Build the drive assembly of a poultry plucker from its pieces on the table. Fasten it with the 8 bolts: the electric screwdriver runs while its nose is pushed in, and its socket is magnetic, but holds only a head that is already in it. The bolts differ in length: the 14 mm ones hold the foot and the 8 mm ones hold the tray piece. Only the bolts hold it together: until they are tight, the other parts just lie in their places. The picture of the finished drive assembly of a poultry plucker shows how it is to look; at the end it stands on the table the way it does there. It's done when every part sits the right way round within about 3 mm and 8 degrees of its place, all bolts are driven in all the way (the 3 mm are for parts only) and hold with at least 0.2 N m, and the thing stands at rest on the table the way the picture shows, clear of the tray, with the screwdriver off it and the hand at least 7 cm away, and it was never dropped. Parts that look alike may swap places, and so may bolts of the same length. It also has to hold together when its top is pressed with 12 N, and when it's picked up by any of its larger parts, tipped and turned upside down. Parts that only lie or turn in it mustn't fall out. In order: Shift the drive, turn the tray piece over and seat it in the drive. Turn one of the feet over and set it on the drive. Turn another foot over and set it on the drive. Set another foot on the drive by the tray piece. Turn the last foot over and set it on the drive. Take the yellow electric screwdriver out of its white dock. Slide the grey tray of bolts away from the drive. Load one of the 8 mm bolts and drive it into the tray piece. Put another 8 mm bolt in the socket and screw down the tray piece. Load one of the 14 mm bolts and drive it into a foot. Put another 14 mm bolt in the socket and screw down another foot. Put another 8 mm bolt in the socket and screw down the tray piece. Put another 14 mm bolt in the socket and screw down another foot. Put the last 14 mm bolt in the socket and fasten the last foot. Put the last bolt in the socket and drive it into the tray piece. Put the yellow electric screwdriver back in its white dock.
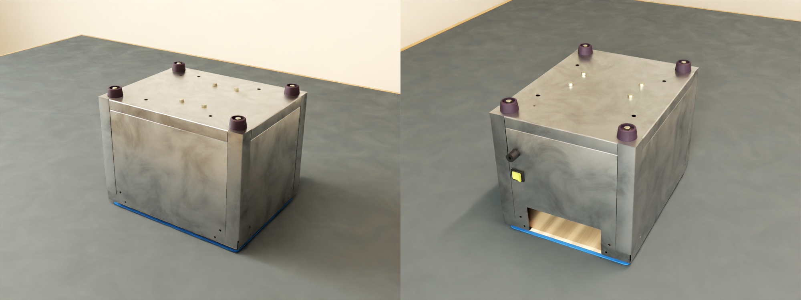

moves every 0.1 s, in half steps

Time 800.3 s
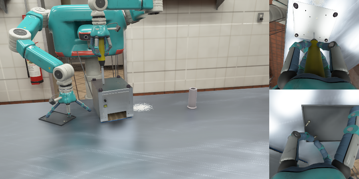C520 R422617480498600503469496595005t500491611i596500608m500509611r404500608e365530508 L464546490500600500597500475025t500519622i519500623m500480622r481500623e524493530

Lt498473483i465502474m493536474r540502468
Lt498473483i465502474m493536474r540502468
Lt498473482i465502474m493536473r540502468
Lt498473482i465502474m493536473r540502468
Lt498473483i465502474m493536474r540502468
Lt498473483i465502474m493536474r540502468
Lt498473483i465502474m493536474r540502468
Lt498473482i465502474m493536473r540502468
Lt498473482i465502474m493536473r540502468
Lt498473483i465502474m493536474r540502468
Lt498473483i465502474m493536474r540502468
Lt498473483i465502474m493536474r540502468
Lt498473482i465502474m493536473r540502468
Lt498473482i465502474m493536473r540502468
Lt498473483i465502474m493536474r540502468
Lt498473483i465502474m493536474r540502468
Lt498473483i465502474m493536474r540502468
Lt498473482i465502474m493536473r540502468
Lt498473482i465502474m493536473r540502468
Lt498473483i465502474m493536474r540502468
Lt498473483i465502474m493536474r540502468
Lt498473483i465502474m493536474r540502468
Lt498473482i465502474m493536473r540502468
Lt498473482i465502474m493536473r540502468
Lt498473483i465502474m493536474r540502468
Lt498473483i465502474m493536474r540502468
Lt498473483i465502474m493536474r540502468
Lt498473482i465502474m493536473r540502468
Lt498473482i465502474m493536473r540502468
Lt498473483i465502474m493536474r540502468
Lt498473483i465502474m493536474r540502468
Lt498473483i465502474m493536474r540502468
Lt498473482i465502474m493536473r540502468
Lt498473482i465502474m493536473r540502468
Lt498473483i465502474m493536474r540502468
Lt498473483i465502474m493536474r540502468
Lt498473483i465502474m493536474r540502468
Lt498473482i465502474m493536473r540502468
Lt498473482i465502474m493536473r540502468
Lt498473483i465502474m493536474r540502468
Lt498473483i465502474m493536474r540502468
Lt498473483i465502474m493536474r540502468
Lt498473482i465502474m493536473r540502468
R498496503500502500500 L498500503t498473482i465502474m493536473r540502468
L498502503t498473483i465502474m493536474r540502468
R499496502500502500500 Lt498473483i465502474m493536474r540502468
R499498502500502500500 Lt498473482i465502473m493536473r539502468
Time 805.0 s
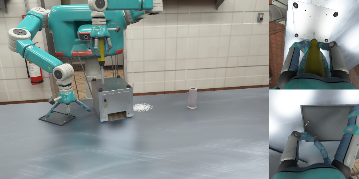C520 R422617480498600503471496596005t500491611i596500608m500509611r404500608e365530508 L464546490500600500597500475025t500519622i519500623m500480622r481500623e524493530

Lt498473482i465502474m493536473r539502468
Lt498473482i465502474m493536473r539502468
Lt498473482i465502474m493536473r540502468
Lt498473482i465502474m493536473r540502468
Lt498473482i465502473m493536473r539502468
Lt498473482i465502473m493536473r539502468
Lt498473482i465502474m493536473r539502468
Lt498473482i465502474m493536473r540502468
Lt498473482i465502474m493536473r540502468
Lt498473482i465502474m493536473r539502468
Lt498473482i465502474m493536473r539502468
Lt498473482i465502474m493536473r539502468
Lt498473482i465502474m493536473r540502468
Lt498473482i465502474m493536473r540502468
Lt498473482i465502474m493536473r539502468
Lt498473482i465502474m493536473r539502468
Lt498473482i465502474m493536473r539502468
Lt498473482i465502474m493536473r540502468
Lt498473482i465502474m493536473r540502468
Lt498473482i465502474m493536473r539502468
Lt498473482i465502474m493536473r539502468
Lt498473482i465502474m493536473r539502468
Lt498473482i465502474m493536473r540502468
Lt498473482i465502474m493536473r540502468
Lt498473482i465502474m493536473r539502468
Lt498473482i465502474m493536473r539502468
Lt498473482i465502474m493536473r539502468
Lt498473482i465502474m493536473r540502468
Lt498473482i465502474m493536473r540502468
Lt498473482i465502474m493536473r539502468
Lt498473482i465502474m493536473r539502468
Lt498473482i465502474m493536473r539502468
Lt498473482i465502474m493536473r540502468
Lt498473482i465502474m493536473r540502468
Lt498473482i465502474m493536473r539502468
Lt498473482i465502474m493536473r539502468
Lt498473482i465502474m493536473r539502468
Lt498473482i465502474m493536473r540502468
Lt498473482i465502474m493536473r540502468
Lt498473482i465502474m493536473r539502468
Lt498473482i465502474m493536473r539502468
Lt498473482i465502474m493536473r539502468
Lt498473482i465502474m493536473r540502468
Lt498473482i465502474m493536473r540502468
Lt498473482i465502474m493536473r539502468
Lt498473482i465502474m493536473r539502468
Lt498473482i465502474m493536473r539502468
Lt498473482i465502474m493536473r540502468
Lt498473482i465502474m493536473r540502468
Lt498473482i465502474m493536473r539502468
Lt498473482i465502474m493536473r539502468
Lt498473482i465502474m493536473r539502468
Lt498473482i465502474m493536473r540502468
Lt498473482i465502474m493536473r540502468
Lt498473482i465502474m493536473r539502468
Lt498473482i465502474m493536473r539502468
Lt498473482i465502474m493536473r539502468
Lt498473482i465502474m493536473r540502468
Lt498473482i465502474m493536473r540502468
Lt498473482i465502474m493536473r539502468
Lt498473482i465502474m493536473r539502468
Lt498473482i465502474m493536473r539502468
Lt498473482i465502474m493536473r540502468
Lt498473482i465502474m493536473r540502468
R499500502 L501500503t498473482i465502474m493536473r539502468
R499506502 L501504503t498473482i465502474m493536473r539502468
R501510503 L501508503t498473482i465502474m493536473r539502468
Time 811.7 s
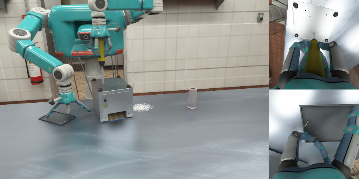C520 R421618480498600504471496596005t500491611i596500608m500509611r404500608e365531508 L464546490500600500597500475025t500519622i519500623m500480622r481500623e524493530

R502510501 L501510503t498473482i465502474m493536473r539502468
R500508500 L501510503t498473483i465502474m493536474r539502469
R500504500 Lt498473483i465502474m493536474r539502469
R501502503t500505500m500495500 Lt498473483i465502474m493536474r539502469
R501502503 L501506503t498473483i465502474m493536474r539502469
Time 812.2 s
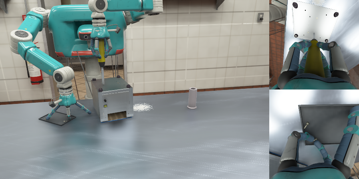C520 R422620480498600503471496596003t500492611i596500608m500508611r404500608e366533509 L464547491500600500597500475025t500519622i519500623m500480622r481500623e524494530

R499502502t500505500m500495500 Lt498473482i465502474m493536473r539502469
Rt500501499m500498498 Lt498473483i465502474m493536474r539502469
Rt500502497i498500502m500495495r503500503 Lt498473482i465502474m493536473r539502469
Rr505500504 Lt498473482i465502474m493536473r539502469
R499496502t500503498i497500503m500494497 L502506501t498473483i465502474m493536474r539502469
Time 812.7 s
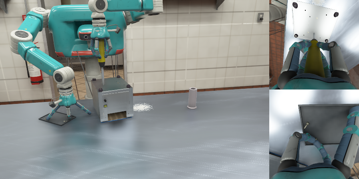C520 R422620480498600503471496596000t500494610i595500609m500506610r406500610e366533509 L464547491500600500597500475025t500519622i519500623m500480622r481500623e524494530

R499488502i496500503 Lt498473483i465502474m493536474r539502469
R500478500t500504498i495500504m500494497r504500503e498482496 L501506503t498473482i465502474m493536473r539502468
R502474501t500505497i495500504m500493495r505500504 Lt498473482i465502474m493536473r539502468
R502478501i495500504m500492494r506500504 Lt498473482i465502474m493536473r539502469
R499488502t500506496i494500504m500491493r505500503 L499506502t498473482i465502474m493536473r539502469
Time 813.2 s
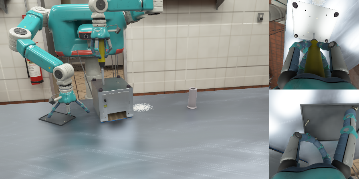C520 R422617480498600503471496596000t500494611i590500614m500505611r411500615e365530508 L464548491500600500597500475025t500519622i519500623m500480622r481500623e524493530

Rt500506495i494500504m500490492r504500502 L499506502t498473482i465502474m493536473r539502469
Rt500507495i495500503r505500503 Lt498473483i465502474m493536473r539502468
Rt500507494i495500503m500489490r505500503 Lt498473483i465502474m493536473r539502468
Rt500508494i495500503m500488490r505500503 Lt498473483i465502474m493536474r539502469
Ri495500503r505500503 Lt498473482i465502474m493536473r539502469
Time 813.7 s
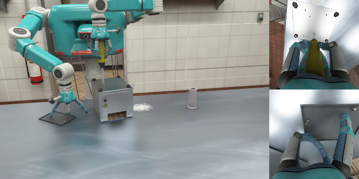C520 R422616480498600503471496596000t500495611i582500619m500505611r419500619e365529508 L464548490500600500597500475025t500519622i519500623m500480622r481500623e524494530

Rr504500502 L501506503t498473482i465502474m493536473r539502469
Lt498473482i465502474m493536473r539502468
Rr502500501 Lt498473483i465502474m493536474r539502469
Ri499500500 Lt498473483i465502474m493536473r539502469
Rt500506495m500489491 Lt498473483i465502474m493536473r539502469
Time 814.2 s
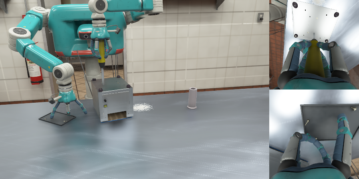C520 R422616480498600503471496596000t500495611i578500621m500505611r424500622e365529508 L464548490500600500597500475025t500519622i519500623m500480622r481500623e524494530

Rt500504497i500500499m500493495r499500499 Lt498473482i465502474m493536473r539502469
Rt500503498i504500498m500495496r495500497 Lt498473482i465502474m493536473r539502469
Ri507500496r492500496 Lt498473482i465502474m493536473r539502469
Ri507500496m500494495r492500496 Lt498473483i465502474m493536473r539502469
Rt500504497m500493495 Lt498473483i465502474m493536473r539502469
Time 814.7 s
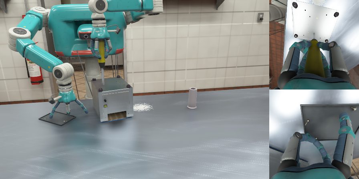C520 R422616480498600503471496596000t500495611i581500619m500505611r418500619e365529508 L464548491500600500597500475025t500519622i519500623m500480622r481500623e524494530

Ri502500499m500492494r499500499 Lt498473483i465502474m493536473r539502469
Rt500505496i500500501m500491493 Lt498473482i465502474m493536473r539502469
Ri498500501r502500501 Lt498473482i465502474m493536473r539502469
Rt500506495i496500502m500490492r503500501 Lt498473482i465502474m493536473r539502469
Ri498500501m500489491r503500502 Lt498473483i465502474m493536473r539502469
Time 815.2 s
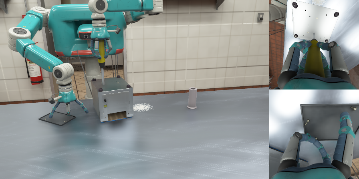C520 R422616480498600503471496596000t500495611i582500619m500505611r418500618e365529508 L464548491500600500597500475025t500519622i519500623m500480622r481500623e524494530

Ri497500502r504500502 Lt498473483i465502474m493536473r539502469
Rt500503498i499500501m500494496r501500501 Lt498473482i465502474m493536473r539502469
Ri501500499r498500499 Lt498473482i465502474m493536473r539502469
Ri504500497r495500497 Lt498473482i465502474m493536473r539502469
Ri505500497r495500497 Lt498473483i465502474m493536473r539502469
Rr496500497 Lt498473483i465502474m493536473r539502469
Ri503500498r497500498 Lt498473482i465502474m493536473r539502469
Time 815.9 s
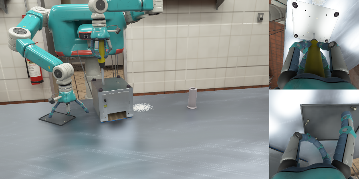C520 R422616480498600503471496596000t500495611i585500617m500505611r415500617e365529508 L464548491500600500597500475025t500519622i519500623m500480622r481500623e524494530

Lt498473482i465502474m493536473r539502469
Lt498473482i465502474m493536473r539502469
Lt498473482i465502474m493536473r539502469
Ri501500500 Lt498473483i465502474m493536473r539502469
Rr499500500 Lt498473483i465502474m493536473r539502469
Lt498473482i465502474m493536473r539502469
Lt498473482i465502474m493536473r539502469
Ri501500499 Lt498473482i465502474m493536473r539502469
Rr499500499 Lt498473482i465502474m493536473r539502469
Lt498473482i465502474m493536473r539502469
Ri499500500 Lt498473483i465502474m493536473r539502469
Rr501500500 Lt498473483i465502474m493536473r539502469
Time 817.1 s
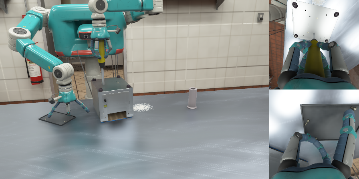C520 R422616480498600503471496596000t500495611i587500615m500504611r412500615e365529508 L464548491500600500597500475025t500519622i519500623m500480622r481500623e524494530

Lt498473482i465502474m493536473r539502469
Lt498473482i465502474m493536473r539502469
Lt498473482i465502474m493536473r539502469
Rt500503498 Lt498473482i465502474m493536473r539502469
Lt498473482i465502474m493536473r539502469
Lt498473482i465502474m493536473r539502469
Lt498473482i465502474m493536473r539502469
Lt498473482i465502474m493536473r539502469
Lt498473482i465502474m493536473r539502469
Lt498473482i465502474m493536473r539502469
Lt498473482i465502474m493536473r539502469
Lt498473482i465502474m493536473r539502469
Lt498473482i465502474m493536473r539502469
Lt498473482i465502474m493536473r539502469
R502488501501506498500 L501502503t498473482i465502474m493536473r539502469
R502480501501514494500 L501498503t498473482i465502474m493536473r539502469
R501472503504532486500 L499488502t498473482i465502474m493536473r539502469
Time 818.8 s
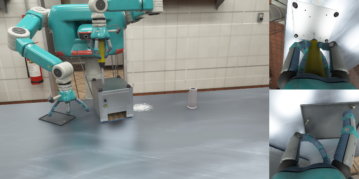C520 R422614480500600504476496597000t500496611i587500615m500504611r413500615e363529508 L464548491500600500597500475025t500519622i519500623m500480622r481500623e524493530

R499466506509552477500 L496478502t498473482i465502474m493536473r539502469
R499464506516570470500 L487470502t498473482i465502474m493536473r539502469
R500466507523582467500e430504507 L480462502t498473482i465502474m493536473r539502468
R499470509530586467500 L479470504t498473482i465502474m493536473r539502468
R499472509535586465500 L479480504t498473482i465502474m493536473r539502468
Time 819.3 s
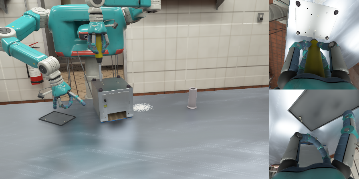C520 R423606482531594510537478590000t500496611i587500615m500504611r413500615e346529509 L460542491500600500597500475025t500519622i519500623m500480622r481500623e521491529

R500472507544584466500 L487488502t498473482i465502474m493536473r539502469
R500470507550580467500m500494496e448524524 Lt498473482i465502474m493536473r539502469
R501470505555574468500t500504497i499500501m500493495r501500501 Lt498473482i465502474m493536473r539502469
R500470507561570469500t500505496i498500502r502500502 Lt498473482i465502474m493536473r539502468
R501472510568566469500m500492494r503500502 Lt498473482i465502474m493536473r539502468
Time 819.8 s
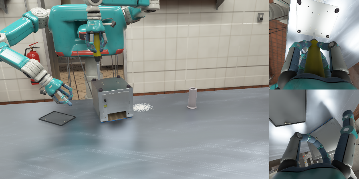C520 R424598483567573514569432525000t500496611i587500616m500504611r413500616e332537516 L459541491500600500597500475025t500519622i519500623m500480622r481500623e520490529

R503472511573560469500t500506496i496500503m500491493r504500503e472534530 Lt498473482i465502474m493536473r539502468
R504474509576554471500t500507495i496500502m500490492r504500503 Lt498473482i465502474m493536473r539502469
R504474509579548471500i497500502m500489491r505500503 Lt498473482i465502474m493536473r539502469
R505480515583542471500t500508494i497500502r503500502 Lt498473482i465502474m493536473r539502469
R507482519586536471500t500508493i496500502m500487489 Lt498473482i465502474m493536473r539502468
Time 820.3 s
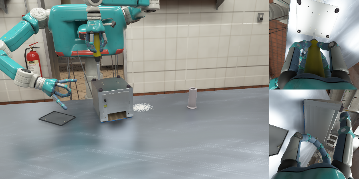C520 R425591485591539516541430441000t500496611i582500619m500504611r419500619e327547525 L459541490500600500597500475025t500519622i519500623m500480622r481500623e520490529

R511482521585528472500i497500502r502500501e509564543 Lt498473482i465502474m493536473r539502468
R509484520581520475500e516568547 Lt498473482i465502474m493536473r539502469
R508488517564514480500i498500501e517554541 Lt498473482i465502474m493536473r539502469
R507490511542508486500i499500500r502500501 L499494502t498473482i465502474m493536473r539502469
R505494508521504492500e510522518 Lt498473482i465502474m493536473r539502468
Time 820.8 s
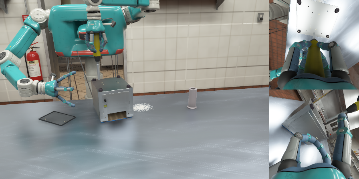C520 R428587489599509515516477404000t500496611i578500621m500504611r421500621e330561535 L459541491500600500597500475025t500519622i519500623m500480622r481500623e520490529

Ri499500500 Lt498473482i465502474m493536473r539502468
Ri498500501 Lt498473482i465502474m493536473r539502469
Ri497500501r501500500 Lt498473482i465502474m493536473r539502469
R499496502 Lt498473482i465502474m493536473r539502469
Rr501500500 Lt498473482i465502474m493536473r539502468
Rr502500501 Lt498473482i465502474m493536473r539502468
Lt498473482i465502474m493536473r539502469
Lt498473482i465502474m493536473r539502469
Lt498473482i465502474m493536473r539502469
Lt498473482i465502474m493536473r539502468
Lt498473482i465502474m493536473r539502468
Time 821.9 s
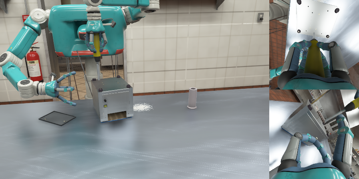C520 R428587490599507514515479403000t500496611i575500622m500504611r425500622e331562536 L459541490500600500597500475025t500519622i519500623m500480622r481500623e520490529

Lt498473482i465502474m493536473r539502469
Lt498473482i465502474m493536473r539502469
Lt498473482i465502474m493536473r539502469
Lt498473482i465502474m493536473r539502468
Lt498473482i465502474m493536473r539502468
Lt498473482i465502474m493536473r539502469
Lt498473482i465502474m493536473r539502469
Lt498473482i465502474m493536473r539502469
Lt498473482i465502474m493536473r539502468
Lt498473482i465502474m493536473r539502468
Lt498473482i465502474m493536473r539502469
Lt498473482i465502474m493536473r539502469
Lt498473482i465502474m493536473r539502469
Lt498473482i465502474m493536473r539502468
Lt498473482i465502474m493536473r539502468
Lt498473482i465502474m493536473r539502469
Lt498473482i465502474m493536473r539502469
Lt498473482i465502474m493536473r539502469
Lt498473482i465502474m493536473r539502468
Lt498473482i465502474m493536473r539502468
Lt498473482i465502474m493536473r539502469
Lt498473482i465502474m493536473r539502469
Lt498473482i465502474m493536473r539502469
Lt498473482i465502474m493536473r539502468
Lt498473482i465502474m493536473r539502468
Lt498473482i465502474m493536473r539502469
Lt498473482i465502474m493536473r539502469
Lt498473482i465502474m493536473r539502469
Lt498473482i465502474m493536473r539502468
Lt498473482i465502474m493536473r539502468
Lt498473482i465502474m493536473r539502469
Lt498473482i465502474m493536473r539502469
Lt498473482i465502474m493536473r539502469
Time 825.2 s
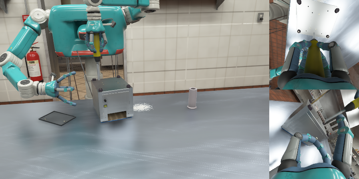C520 R428587490599507514515479403000t500496611i575500622m500504611r425500622e331562536 L459541490500600500597500475025t500519622i519500623m500480622r481500623e520490529

Lt498473482i465502474m493536473r539502468
Lt498473482i465502474m493536473r539502468
Lt498473482i465502474m493536473r539502469
Lt498473482i465502474m493536473r539502469
Lt498473482i465502474m493536473r539502469
Lt498473482i465502474m493536473r539502469
Lt498473482i465502474m493536473r539502469
Lt498473482i465502474m493536473r539502468
Lt498473482i465502474m493536473r539502468
Lt498473482i465502474m493536473r539502469
Lt498473482i465502474m493536473r539502469
Lt498473482i465502474m493536473r539502469
Lt498473482i465502474m493536473r539502469
Lt498473482i465502474m493536473r539502469
Lt498473482i465502474m493536473r539502469
Lt498473482i465502474m493536473r539502469
Lt498473482i465502474m493536473r539502469
Lt498473482i465502474m493536473r539502469
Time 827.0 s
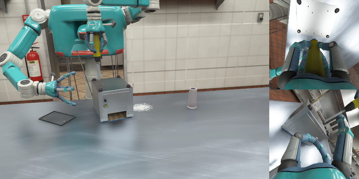C520 R428587490599507514515479403000t500496611i575500622m500504611r425500622e331562536 L459541490500600500597500475025t500519622i519500623m500480622r481500623e520490529

L496494502500504500500t498473482i465502474m493536473r539502469
L490494501500512500500t498473482i465502474m493536473r539502469
L480492502500526500500t498473482i465502474m493536473r539502469
L471492501500542500500t498473482i465502474m493536473r539502469
L464494501500554500500t498473482i465502474m493536473r539502469
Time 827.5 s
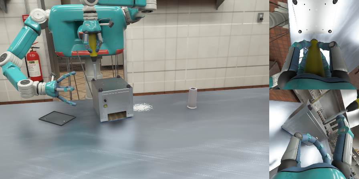C520 R428587490599507514515479403000t500496611i575500622m500504611r425500622e331562536 L454541490500600501588500452025t500519622i519500623m500480622r481500623e516490528

L458494500500560500500t498473482i465502474m493536473r539502469
L456492499499560502500t498473482i465502474m493536473r539502469
L456494499499560502500t498473482i465502474m493536473r539502469
L454498498500554500500t498473482i465502474m493536473r539502469
L448502496498542499500t498473482i465502474m493536473r539502469
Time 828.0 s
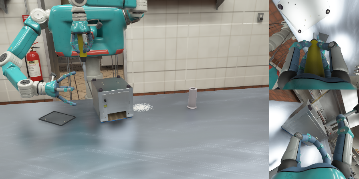C520 R428587490599507514515479403000t500496611i575500622m500504611r425500622e331562536 L442541489500600501551501414025t500519622i519500623m500480622r481500623e505492526

L444508499498528499500t498473482i465502474m493536473r539502469
L445516502t498473482i465502474m493536473r539502469
L450518505499504502500t498473482i465502474m493536473r539502469
L462516505t498473482i465502474m493536473r539502469
L476512504t498473482i465502474m493536473r539502469
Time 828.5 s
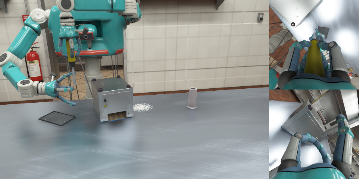C520 R428587490599507514515479403000t500496611i575500622m500504611r425500622e331562536 L430546489500600500543500410025t500519622i519500623m500480622r481500623e493494525

L488506504t498473482i465502474m493536473r539502469
L495500504t498473482i465502474m493536473r539502469
L498496503t498473482i465502474m493536473r539502468
Lt498473482i465502474m493536473r539502468
Lt498473482i465502474m493536473r539502469
Lt498473482i465502474m493536473r539502469
Lt498473482i465502474m493536473r539502469
Lt498473482i465502474m493536473r539502469
Lt498473482i465502474m493536473r539502468
Lt498473482i465502474m493536473r539502468
Lt498473482i465502474m493536473r539502469
Lt498473482i465502474m493536473r539502469
Lt498473482i465502474m493536473r539502469
Lt498473482i465502474m493536473r539502469
Lt498473482i465502474m493536473r539502469
Lt498473482i465502474m493536473r539502469
Lt498473482i465502474m493536473r539502469
Lt498473482i465502474m493536473r539502469
Lt498473482i465502474m493536473r539502469
Lt498473482i465502474m493536473r539502469
Lt498473482i465502474m493536473r539502469
Lt498473482i465502474m493536473r539502469
Lt498473482i465502474m493536473r539502469
Lt498473482i465502474m493536473r539502469
Lt498473482i465502474m493536473r539502469
Lt498473482i465502474m493536473r539502469
Lt498473482i465502474m493536473r539502469
Lt498473482i465502474m493536473r539502469
Lt498473482i465502474m493536473r539502469
Lt498473482i465502474m493536473r539502469
Lt498473482i465502474m493536473r539502469
Lt498473482i465502474m493536473r539502469
Lt498473482i465502474m493536473r539502469
Lt498473482i465502474m493536473r539502469
Lt498473482i465502474m493536473r539502469
Lt498473482i465502474m493536473r539502469
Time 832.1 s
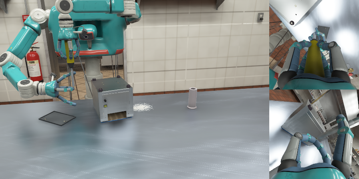C520 R428587490599507514515479403000t500496611i575500622m500504611r425500622e331562536 L428548490500600500543500410025t500519622i519500623m500480622r481500623e491495525

Lt498473482i465502474m493536473r539502469
Lt498473482i465502474m493536473r539502469
Lt498473482i465502474m493536473r539502469
Lt498473482i465502474m493536473r539502469
Lt498473482i465502474m493536473r539502469
Lt498473482i465502474m493536473r539502469
Lt498473482i465502474m493536473r539502469
Lt498473482i465502474m493536473r539502469
Lt498473482i465502474m493536473r539502469
Lt498473482i465502474m493536473r539502469
Lt498473482i465502474m493536473r539502469
Lt498473482i465502474m493536473r539502469
Lt498473482i465502474m493536473r539502469
Lt498473482i465502474m493536473r539502469
Lt498473482i465502474m493536473r539502469
L498496503t498473482i465502474m493536473r539502469
L497498505t498473482i465502474m493536473r539502469
L497500505t498473482i465502474m493536473r539502469
L498502503t498473482i465502474m493536473r539502469
L499504502t498473482i465502474m493536473r539502469
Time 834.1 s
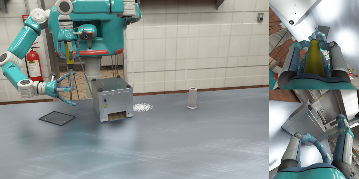C520 R428587490599507514515479403000t500496611i575500622m500504611r425500622e331562536 L428549490500600500543500410025t500519622i519500623m500480622r481500623e491496525

Lt498473482i465502474m493536473r539502469
Rt500506495i501500500m500490492r499500499 L499498502t498473482i465502474m493536473r539502468
Rt500504497i504500498m500494496r496500498 L499498502t498473482i465502474m493536473r539502469
Ri507500497r492500496 Lt498473482i465502474m493536473r539502469
Ri508500496r491500495 Lt498473482i465502474m493536473r539502469
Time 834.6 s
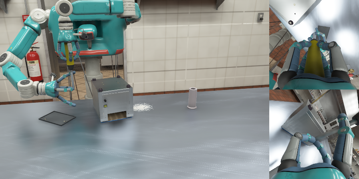C520 R428587490599507514515480403000t500496611i580500620m500504611r420500620e331562536 L428550490500600500543500410025t500519622i519500623m500480622r481500623e491496525

Ri508500496r493500496 Lt498473483i465502474m493536473r539502469
Rr495500497 Lt498473483i465502474m493536473r539502469
Ri504500498 Lt498473483i465502474m493536473r539502469
Rr498500498 Lt498473482i465502474m493536473r539502468
Ri502500498r498500499 Lt498473482i465502474m493536473r539502469
Ri504500497 Lt498473482i465502474m493536473r539502469
Lt498473483i465502474m493536473r539502469
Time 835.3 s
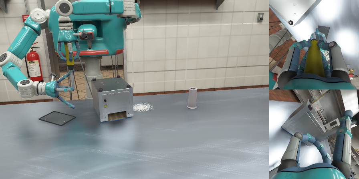C520 R428587490599507514515480403000t500496611i587500616m500504611r412500615e331562536 L428550490500600500543500410025t500519622i519500623m500480622r481500623e491496525

Lt498473483i465502474m493536473r539502469
Lt498473482i465502474m493536473r539502468
Lt498473482i465502474m493536473r539502468
Rr500500499 Lt498473482i465502474m493536473r539502469
Lt498473482i465502474m493536473r539502469
Lt498473483i465502474m493536473r539502469
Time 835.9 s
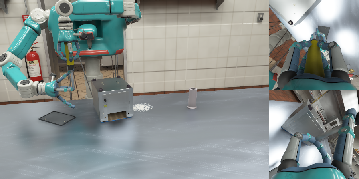C520 R428587490599507514515480403000t500496611i591500613m500504611r413500615e331562536 L428550490500600500543500410025t500519622i519500623m500480622r481500623e491496525

Rr499500500 Lt498473483i465502474m493536473r539502469
Lt498473483i465502474m493536473r539502469
Lt498473482i465502474m493536473r539502469
Lt498473482i465502474m493536473r539502469
Rr500500499 Lt498473482i465502474m493536473r539502468
Rr499500499 Lt498473483i465502474m493536473r539502469
Rr500500499 Lt498473483i465502474m493536473r539502469
Rr501500500 Lt498473482i465502474m493536473r539502469
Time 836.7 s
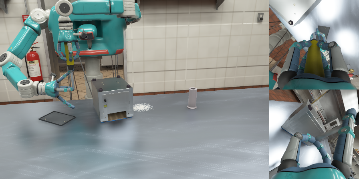C520 R428587490599507514515480403000t500496611i591500613m500504611r412500615e331562536 L428550490500600500543500410025t500519622i519500623m500480622r481500623e491496525

Rr501500501 Lt498473482i465502474m493536473r539502469
Lt498473482i465502474m493536473r539502469
Lt498473483i465502474m493536473r539502469
Lt498473483i465502474m493536473r539502469
Lt498473483i465502474m493536473r539502469
Lt498473482i465502474m493536473r539502469
Lt498473482i465502474m493536473r539502469
Lt498473482i465502474m493536473r539502469
Lt498473483i465502474m493536473r539502469
Lt498473483i465502474m493536473r539502469
Lt498473483i465502474m493536473r539502469
Lt498473482i465502474m493536473r539502469
Lt498473482i465502474m493536473r539502469
Lt498473482i465502474m493536473r539502469
Lt498473483i465502474m493536473r539502469
Lt498473483i465502474m493536473r539502469
Lt498473483i465502474m493536473r539502469
Lt498473482i465502474m493536473r539502469
Lt498473482i465502474m493536473r539502469
Lt498473482i465502474m493536473r539502469
Lt498473483i465502474m493536473r539502469
Lt498473483i465502474m493536473r539502469
Lt498473483i465502474m493536473r539502469
Lt498473482i465502474m493536473r539502469
Lt498473482i465502474m493536473r539502469
Lt498473482i465502474m493536473r539502469
Lt498473483i465502474m493536473r539502469
Lt498473483i465502474m493536473r539502469
Lt498473482i465502474m493536473r539502469
Lt498473482i465502474m493536473r539502469
Lt498473482i465502474m493536473r539502469
Lt498473483i465502474m493536473r539502469
Lt498473483i465502474m493536473r539502469
Lt498473482i465502474m493536473r539502469
Lt498473482i465502474m493536473r539502469
Lt498473482i465502474m493536473r539502469
Lt498473483i465502474m493536473r539502469
Lt498473483i465502474m493536473r539502469
Lt498473482i465502474m493536473r539502469
Lt498473482i465502474m493536473r539502469
Lt498473482i465502474m493536473r539502469
Lt498473483i465502474m493536473r539502469
Lt498473483i465502474m493536473r539502469
Rt500503498m500495497 Lt498473482i465502474m493536473r539502469
Rt500501499m500498499 Lt498473482i465502474m493536473r539502469
Rt500499500m500501500 Lt498473482i465502474m493536473r539502469
